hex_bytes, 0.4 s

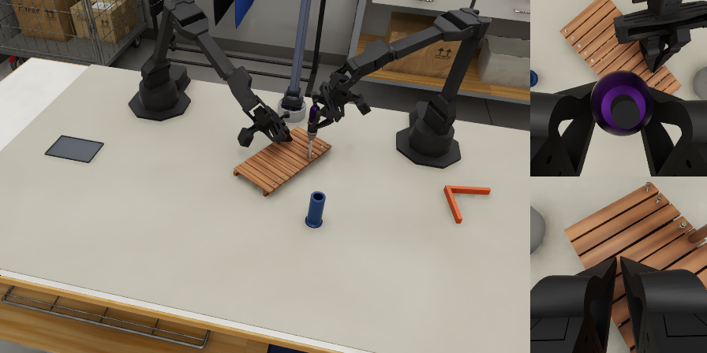R 112 852 1079, 61 77 20, 31 0 -95, 4. L 169 735 1002, -43 90 -2, -5 0 100, 29. Camera 887, 3 69 73, 100 -4 0

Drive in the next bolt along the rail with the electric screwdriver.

800800800800800800F018008008008008008009E7
